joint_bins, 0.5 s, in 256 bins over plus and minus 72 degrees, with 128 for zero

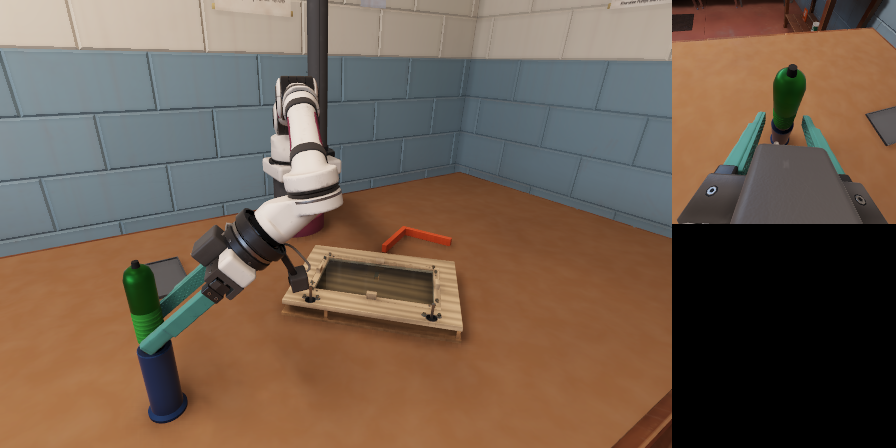R joints 22 70 41 -78 88 78, 463 -388 136, -25 -72 -64, -95 32 1, 54. Camera 873 -397 426, -78 48 -40, 52 86 2

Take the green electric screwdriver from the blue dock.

131 129 127 129 124 129 171
